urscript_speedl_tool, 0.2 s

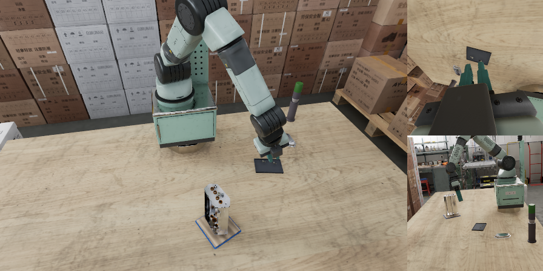R 227 611 601, 27 92 29, -91 34 -22, 14. Camera 800, -1 65 76, 100 1 0

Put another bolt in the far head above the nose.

speedl(in_tool([-0.025, -0.061, 0.079, -0.32, 0.02, -0.60]), a=5)
rq_move(217)
